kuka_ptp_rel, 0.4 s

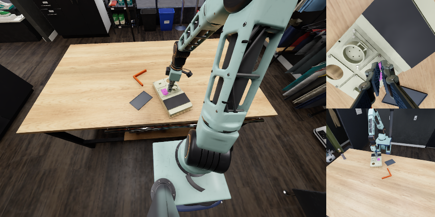R joints 18 28 22 116 -3 36 -78, 466 39 854, 2 14 -99, -99 15 0, 6. Torso joints 308. Base. Camera -14 128 1427, 50 -5 -87, -9 -100 0

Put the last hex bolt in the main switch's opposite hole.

PTP_REL {A1 1.25, A2 1.02, A3 0.35, A4 0.39, A5 0.89, A6 -1.38, A7 -1.56}
GRIP(5.7)
